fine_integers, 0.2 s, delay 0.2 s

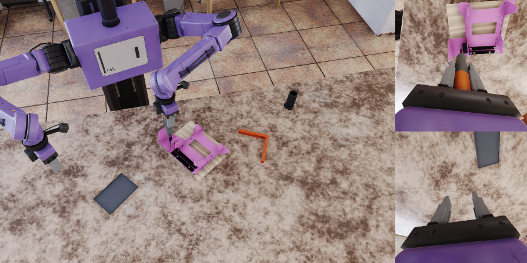R 471 -358 983, 0 0 -100, 93 37 0, 50. L 448 66 957, 1 -1 -100, 99 11 1, 30. Base. Camera 1162 -136 1932, -52 24 -82, 41 91 0
47128,-35824,98286,-17557,-26029,12,5000,44794,6622,95715,20849,23385,-14,2959,0,0,0

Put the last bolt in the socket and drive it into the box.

47110,-35813,98297,-17559,-26028,10,5000,44509,6546,95652,20837,23386,51,1,10,2,3
